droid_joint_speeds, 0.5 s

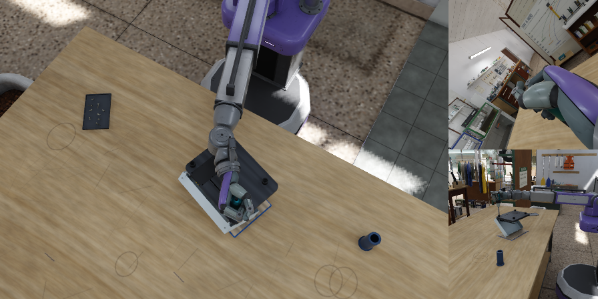R joints -20 94 173 84 -25 7, 800 407 350, 13 99 1, 99 -13 1, 0, tips 37 65 102, 19 32 74, 6 29 74, -8 25 70, -22 28 72. Torso joints 545. Base. Camera 1023 477 1300, -33 -22 -92, -53 85 -2

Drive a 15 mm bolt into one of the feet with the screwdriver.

[0.00, 0.00, 0.000, 0.00, 0.00, 0.00, 1.00, 0.000, 0.000, 0.000, 0.000, 0.000, 0.000, 0.000, 0.000, 0.000, 0.000, 0.000, 0.000, 0.000, 0.000, 0.000, 0.000, 0.000, 0.000, 0.000]
